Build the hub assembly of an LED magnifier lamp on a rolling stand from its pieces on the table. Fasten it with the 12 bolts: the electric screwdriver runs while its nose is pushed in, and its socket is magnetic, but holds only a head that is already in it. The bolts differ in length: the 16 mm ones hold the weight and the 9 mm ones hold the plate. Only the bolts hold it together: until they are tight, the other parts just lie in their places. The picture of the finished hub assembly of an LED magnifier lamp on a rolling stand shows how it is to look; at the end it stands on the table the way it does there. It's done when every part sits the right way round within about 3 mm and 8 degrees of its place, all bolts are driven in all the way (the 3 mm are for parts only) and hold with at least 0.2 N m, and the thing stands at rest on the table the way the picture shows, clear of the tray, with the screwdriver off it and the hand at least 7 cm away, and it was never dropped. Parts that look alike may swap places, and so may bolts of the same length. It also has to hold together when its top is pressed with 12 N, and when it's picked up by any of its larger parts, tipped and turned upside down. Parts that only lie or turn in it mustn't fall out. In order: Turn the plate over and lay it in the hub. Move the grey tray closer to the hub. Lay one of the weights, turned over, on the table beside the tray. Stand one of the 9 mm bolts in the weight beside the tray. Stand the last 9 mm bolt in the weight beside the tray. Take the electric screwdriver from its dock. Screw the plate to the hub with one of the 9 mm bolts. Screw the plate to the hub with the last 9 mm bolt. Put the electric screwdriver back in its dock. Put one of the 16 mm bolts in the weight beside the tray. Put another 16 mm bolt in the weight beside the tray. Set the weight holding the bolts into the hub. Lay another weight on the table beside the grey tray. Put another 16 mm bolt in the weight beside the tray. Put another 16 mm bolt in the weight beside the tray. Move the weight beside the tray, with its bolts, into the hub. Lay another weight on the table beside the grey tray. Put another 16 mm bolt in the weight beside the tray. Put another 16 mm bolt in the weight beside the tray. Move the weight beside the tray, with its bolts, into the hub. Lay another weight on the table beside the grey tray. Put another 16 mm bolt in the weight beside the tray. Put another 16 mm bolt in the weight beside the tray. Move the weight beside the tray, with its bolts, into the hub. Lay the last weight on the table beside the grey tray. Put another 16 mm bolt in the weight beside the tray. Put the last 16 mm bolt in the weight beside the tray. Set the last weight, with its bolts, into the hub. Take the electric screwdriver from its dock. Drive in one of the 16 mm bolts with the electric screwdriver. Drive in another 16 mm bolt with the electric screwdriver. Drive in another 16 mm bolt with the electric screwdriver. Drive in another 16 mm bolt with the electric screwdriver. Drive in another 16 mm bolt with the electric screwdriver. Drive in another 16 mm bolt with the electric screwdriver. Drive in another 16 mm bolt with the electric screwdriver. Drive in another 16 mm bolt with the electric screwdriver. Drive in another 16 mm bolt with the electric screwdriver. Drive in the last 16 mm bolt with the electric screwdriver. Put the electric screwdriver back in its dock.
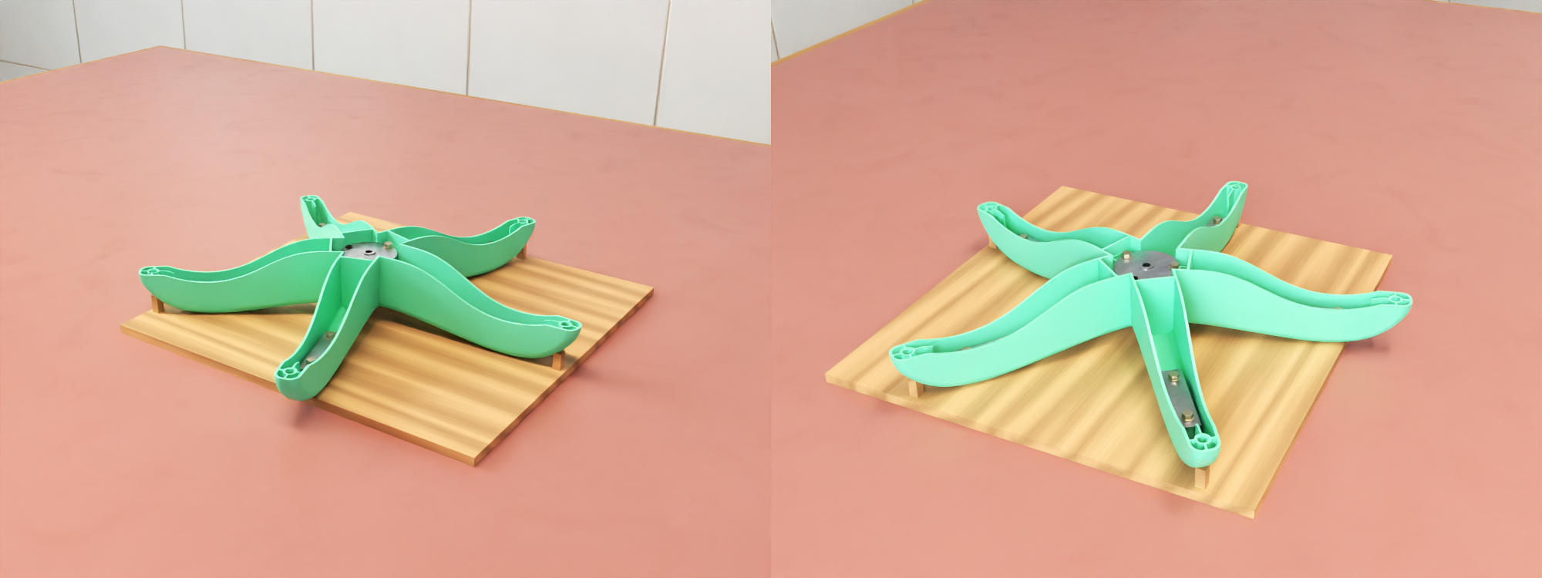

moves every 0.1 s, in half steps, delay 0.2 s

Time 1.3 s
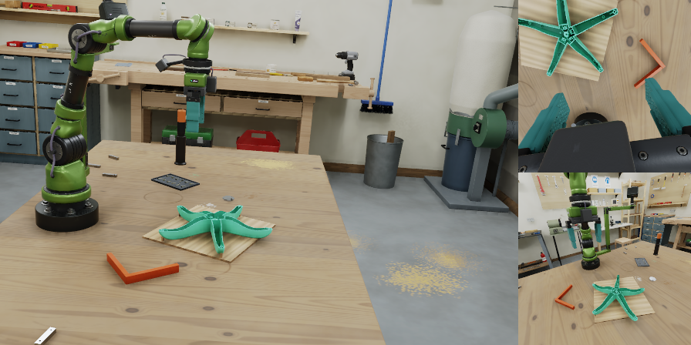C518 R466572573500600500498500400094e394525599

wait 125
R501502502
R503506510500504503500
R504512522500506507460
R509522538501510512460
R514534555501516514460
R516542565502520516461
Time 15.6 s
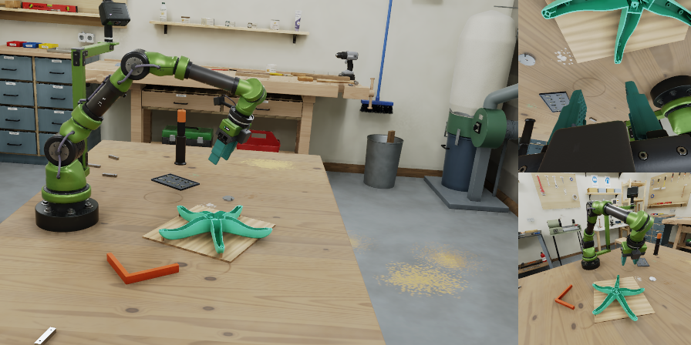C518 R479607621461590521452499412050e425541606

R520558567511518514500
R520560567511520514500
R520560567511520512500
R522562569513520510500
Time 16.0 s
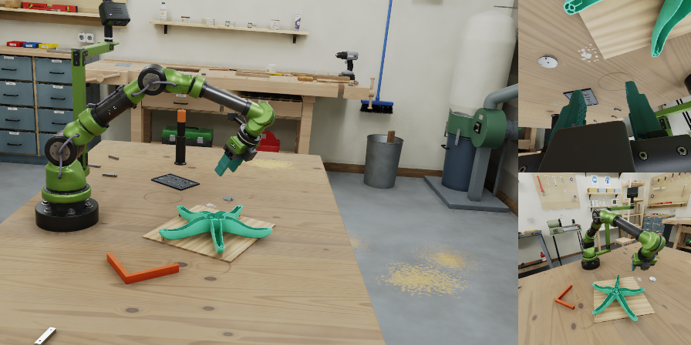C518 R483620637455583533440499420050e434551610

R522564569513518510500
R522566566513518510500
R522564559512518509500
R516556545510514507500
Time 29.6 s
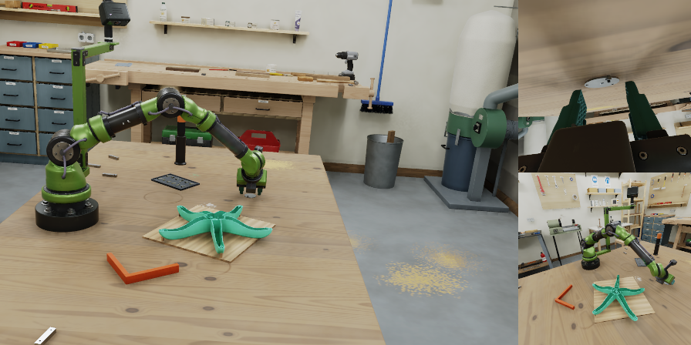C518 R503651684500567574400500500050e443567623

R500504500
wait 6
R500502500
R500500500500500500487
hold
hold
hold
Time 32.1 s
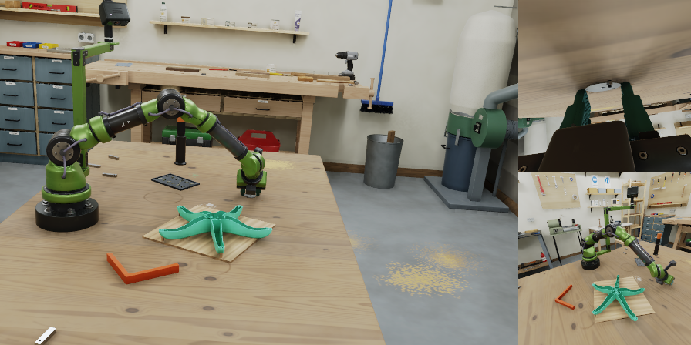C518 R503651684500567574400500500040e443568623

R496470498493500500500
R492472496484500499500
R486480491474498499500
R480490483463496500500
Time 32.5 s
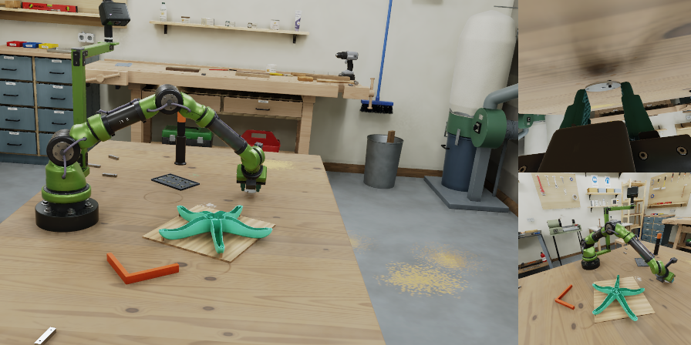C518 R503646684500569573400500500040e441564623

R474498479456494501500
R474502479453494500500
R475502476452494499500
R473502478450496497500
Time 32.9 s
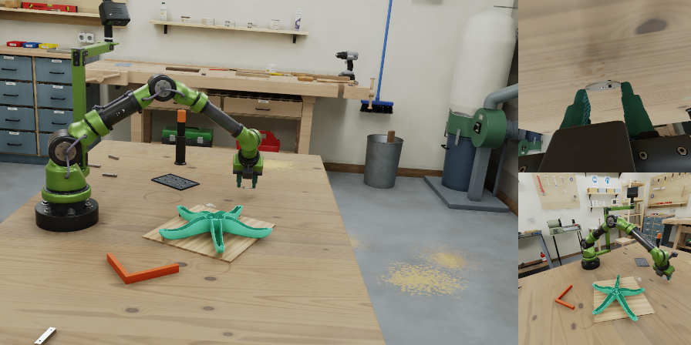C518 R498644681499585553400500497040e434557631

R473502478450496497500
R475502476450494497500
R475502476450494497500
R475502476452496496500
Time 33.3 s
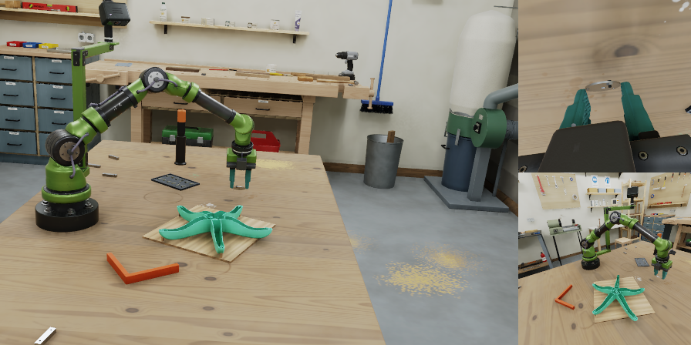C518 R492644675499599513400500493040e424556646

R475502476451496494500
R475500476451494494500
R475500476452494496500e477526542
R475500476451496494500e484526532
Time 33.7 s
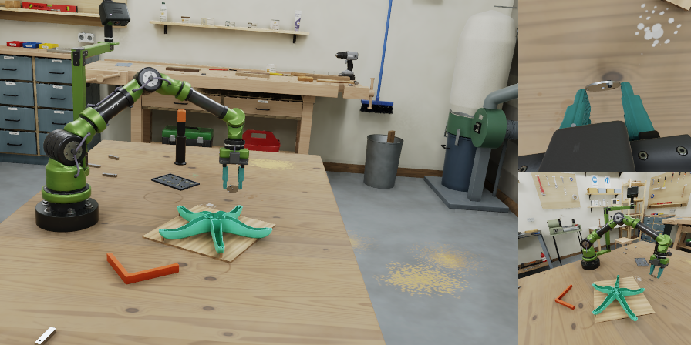C518 R487644670502598480400500490040e419558654

R476502478452496493500e489526526
R478508484458496494500e494528522
R484512485466496495500e500528517
R489520488476496498500
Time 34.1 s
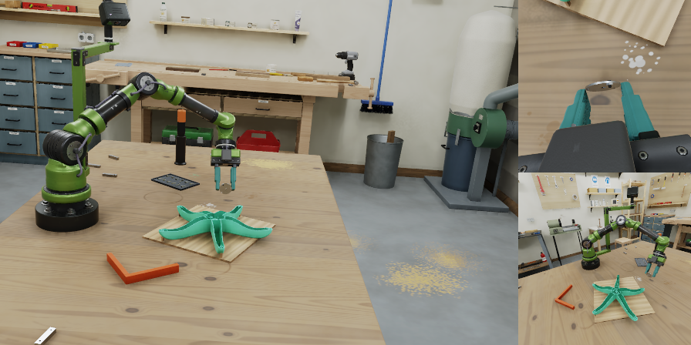C518 R481645665509582443401501486040e415565663

R494522495486498498500e506522508
R499518498494500499500
R500512500
R500506500
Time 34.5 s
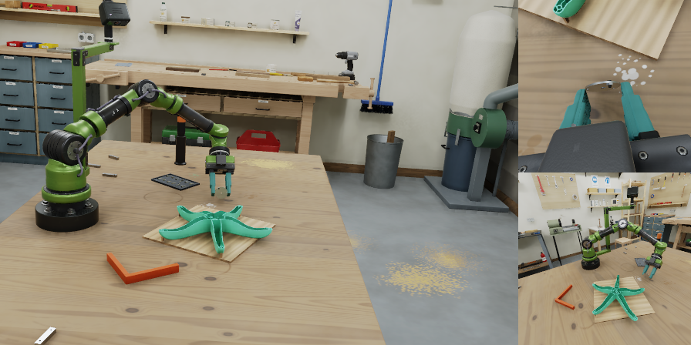C518 R479649663512572431401501484040e416570665

hold
hold
hold
hold
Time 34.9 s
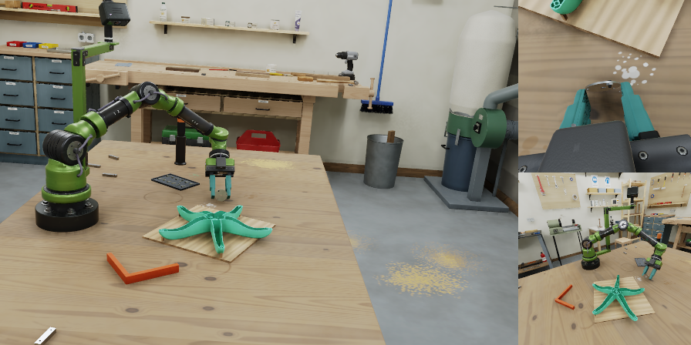C518 R479650663511572431401500484040e416570665

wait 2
R500502500e508498494
R498504501
R500506503e510500493
R500508503503500500500
R499506506508500501500
R497504510514500502500
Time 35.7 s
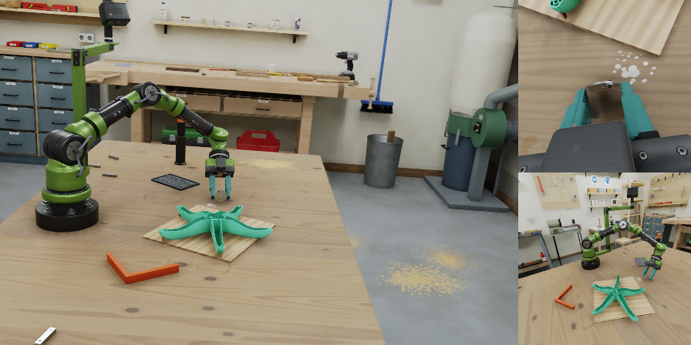C518 R479651663511572431401500484040e417570664

R499502508521500504500
R499502508526500505500
R497504510531500504500
R497504510531500504500
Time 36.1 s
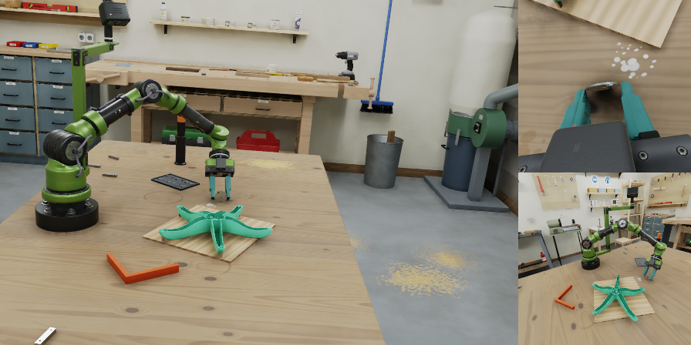C518 R479651665510579439401500484040e418566661

R499504506530500507500
R498504504532500506500
R500504503532500506500
R498504501530500507500
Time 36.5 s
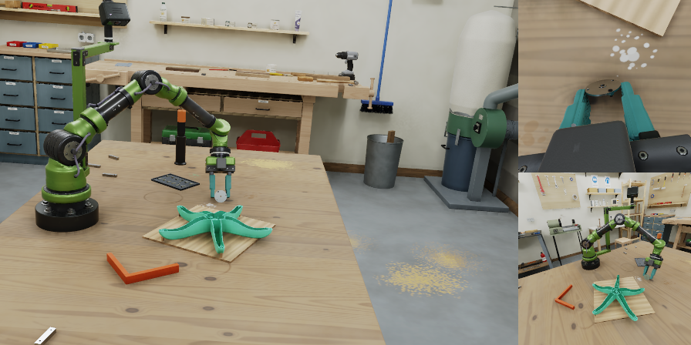C518 R479651667507591459401500484040e420558653

R498504501530500507500
R500506500531502504500
R499506498531502504500
R500504497529500506500
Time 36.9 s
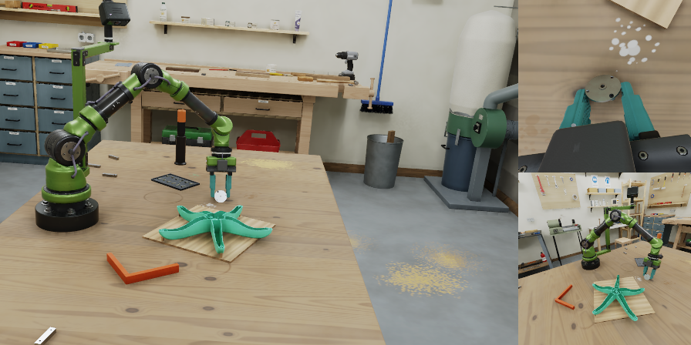C518 R478651668503598482401500483040e422552644

R500504497529500506500
R500506497529500506500
R500506497529500506500
R500504497529500506500
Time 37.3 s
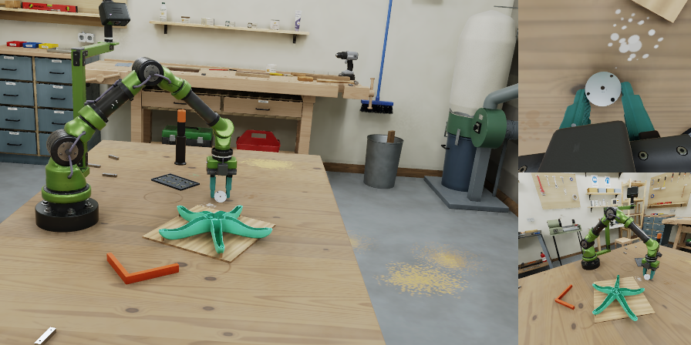C518 R478651669500600505401500484040e425548634

R500502497526500505500
R500500497520500503500
hold
R500502500503500500500
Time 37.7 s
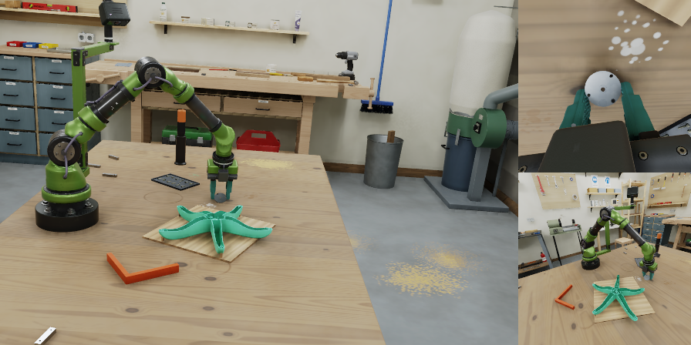C518 R478652668496596526401500484040e428547623

R498502501
hold
hold
hold
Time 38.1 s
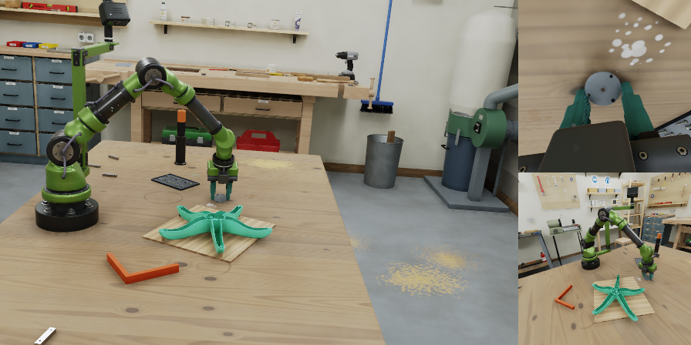C518 R478652668496595531401500484040e429547621

R500500500500500500515
R500500500500500500510
hold
hold
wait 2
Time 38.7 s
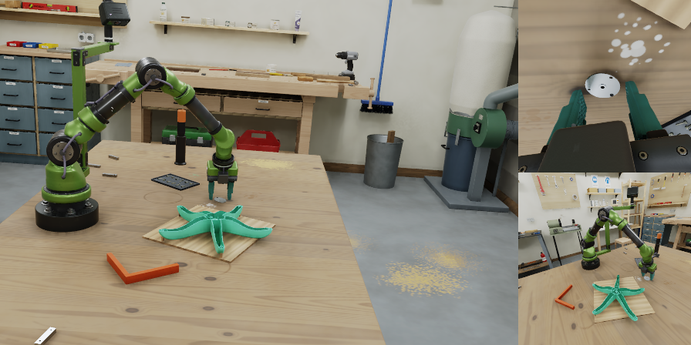C518 R478652668496595531401500484050e429547621

hold
hold
hold
hold
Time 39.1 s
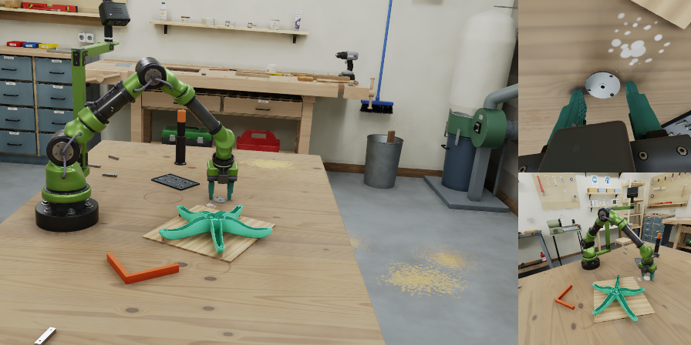C518 R478652668496595531401500484050e429547621

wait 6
R500496500
R502490499498498501500
R500482497494494499500
R500478497492488499500
R501476494485480496500
R503476490480474493500
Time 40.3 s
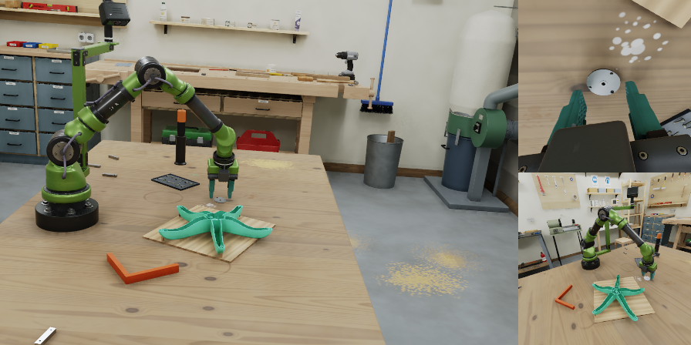C518 R478650668495596529402500482050e428546621

R503478490476468491500
R504480489473464490500
R504480489474464489500
R504484489478466487500
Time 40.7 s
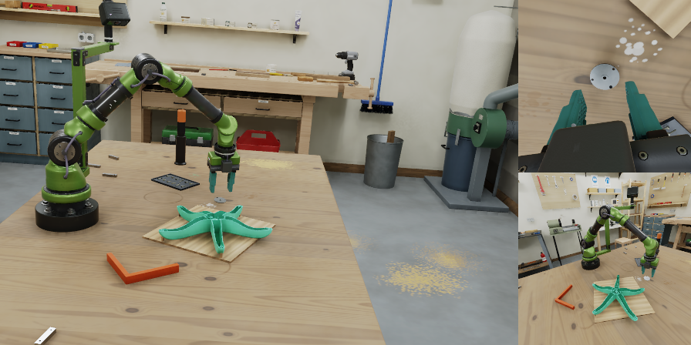C518 R479644666496599511408501460050e424545627

R504492492482472489500
R504498495486480491500
R503502498492488493500
R500506500
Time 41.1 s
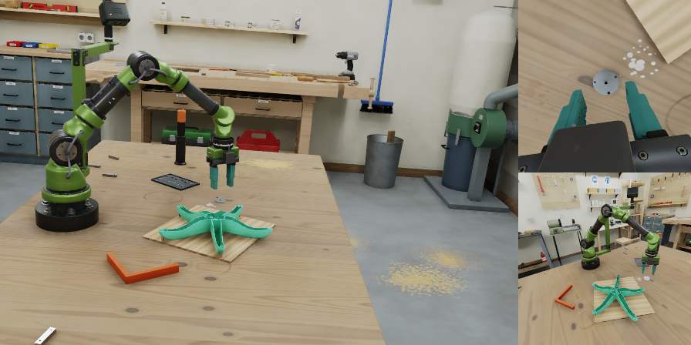C518 R480641664503600496419500441050e422544630

hold
R500502500498500501500
hold
hold
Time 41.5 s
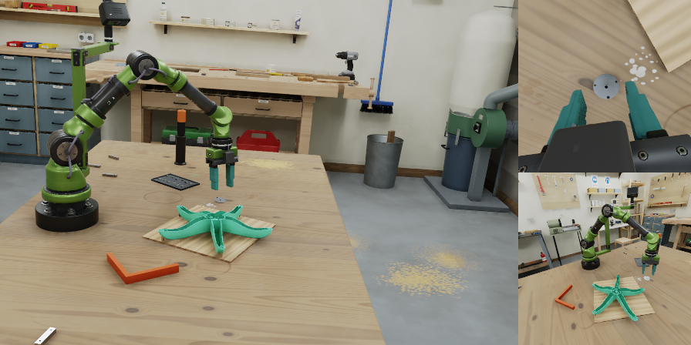C518 R480642664506600493422500437050e421544632

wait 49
R499506498495500496500
R500514497487500490500
R502526499480500483500
R503532500473500478500
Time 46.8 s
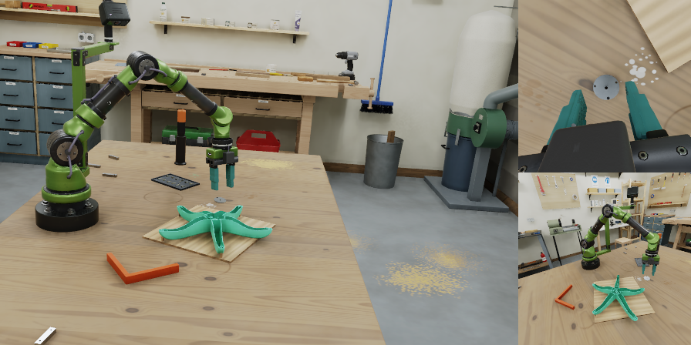C518 R480642664507599491422500437050e421544633

R500530500477500480500
R500528500484500485500
R500522500491500492500
R500516500
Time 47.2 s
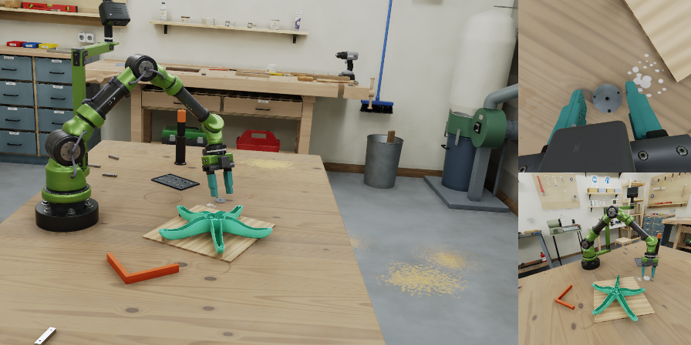C518 R480649663521594474422500437050e418547642

R500510500
R500508500
hold
hold
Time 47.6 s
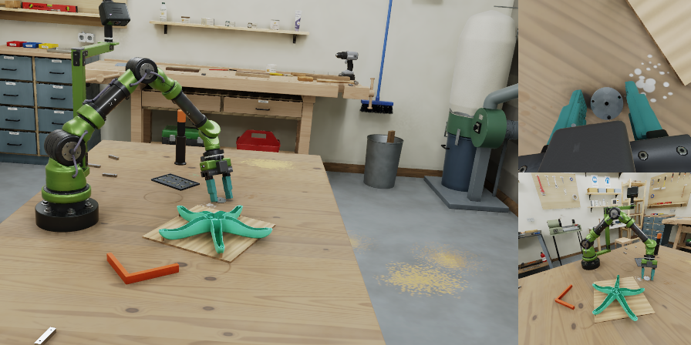C518 R480653663524592471422500437050e418549646

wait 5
R500502500
R500500500500500500460
R500500500500500500460
R500500500500500500460
hold
R500500500500500500490
R500500500500500500490
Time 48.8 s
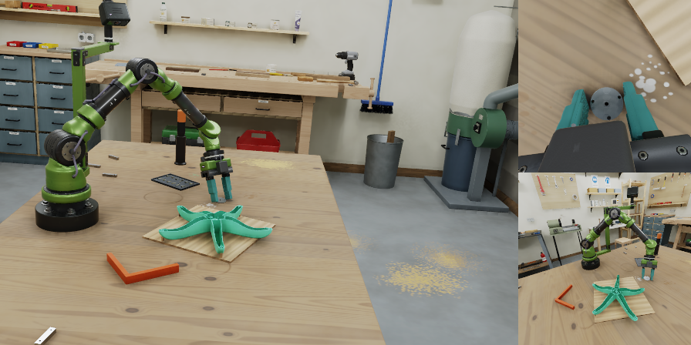C518 R480653663524592470422500437040e418549646

R500500500500500500490
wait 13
R500496500
R500488500
R500478500
R500470497500496500500
R502464489501488502500
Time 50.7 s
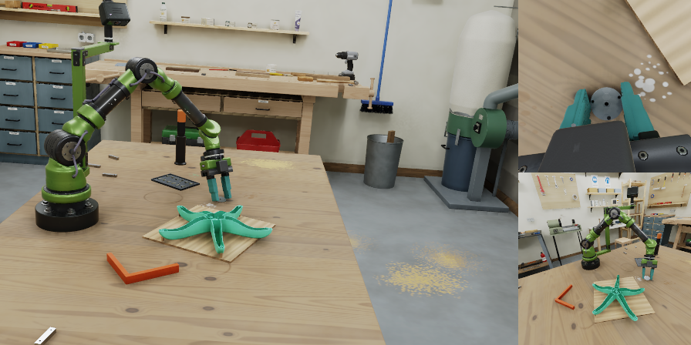C518 R480651663524592470422500437040e418549646

R502464479502480503500
R503466468504468505500
R502470459505460506500
R501472452506454508500
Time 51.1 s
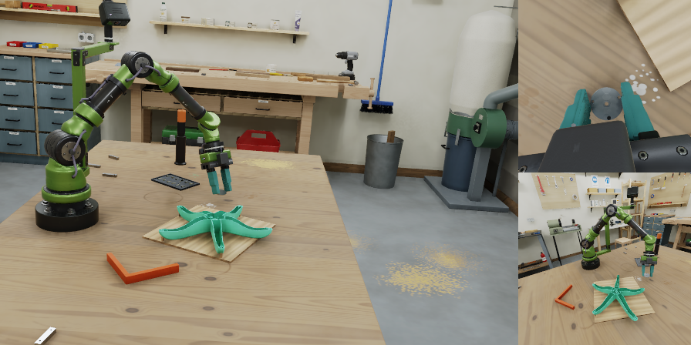C518 R481644661526593474428500430040e415543641

R502474449506452508500
R500478450504450509500
R500480450503450510500
R502482449502450509500
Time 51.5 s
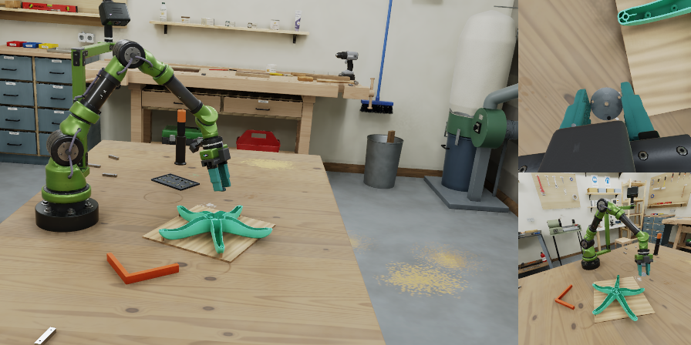C518 R481638651528595487456500410040e412535627

R502484449500450510500
R500484447500450510500
R500484447500450510500
R499484446498450511500
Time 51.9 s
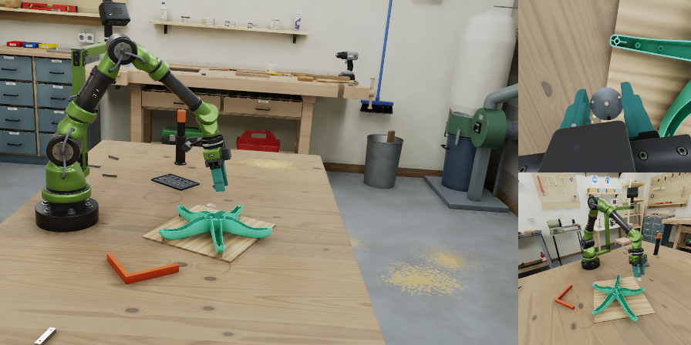C518 R481634639523597498493500400040e410532614

R498486447497448510500
R499488446497448510500
R501490444494450509500
R499492446494450509500
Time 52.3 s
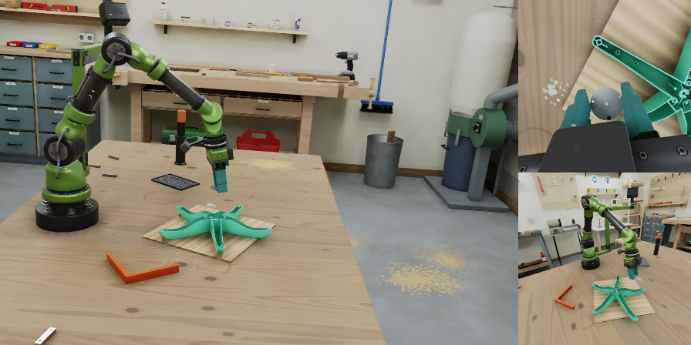C518 R481630627515599505531500405040e410531605

R499492446493450508500
R500494443493450508500
R500496443493450508500
R500502447494454505500
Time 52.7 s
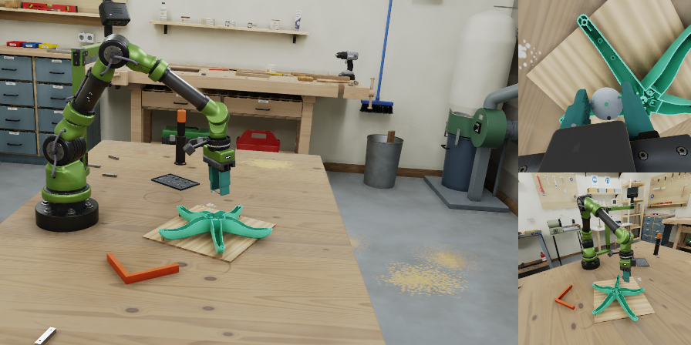C518 R481628615506600505564500423040e411532599

R500508457492460503500
R502514469494472502500
R500518480497482502500
R500516490
